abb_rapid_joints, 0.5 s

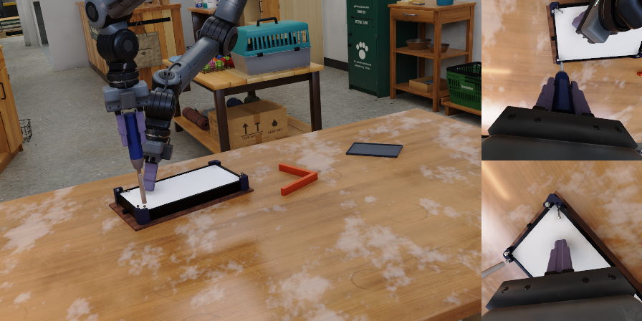R joints 27 2 -56 62 -23 -59 -86, 489 47 49, 30 10 -95, -26 -95 -18, 0. L joints 84 28 -109 85 -68 -4 -121, 509 174 218, 0 1 -100, -100 -4 0, 30. Torso joints 576. Base. Camera 535 1400 583, -20 -92 -35, -96 24 -10
T_ROB_R: MoveAbsJ [26.7,1.6,-55.6,61.9,-23.4,-58.8,-86.0], vmax, fine, tool0;
T_ROB_R: g_MoveTo 0.0;
T_ROB_L: MoveAbsJ [83.6,28.0,-108.7,84.6,-68.3,-4.1,-120.8], vmax, fine, tool0;
T_ROB_L: g_MoveTo 29.7;
Set_torso [575.9];
Set_base [0.0,0.0,0.0];

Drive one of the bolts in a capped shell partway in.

T_ROB_R: MoveAbsJ [26.8,1.6,-56.0,61.3,-22.8,-58.2,-86.0], vmax, fine, tool0;
T_ROB_R: g_MoveTo 2.2;
T_ROB_L: MoveAbsJ [83.5,27.7,-108.8,84.1,-68.2,-4.0,-120.9], vmax, fine, tool0;
T_ROB_L: g_MoveTo 0.0;
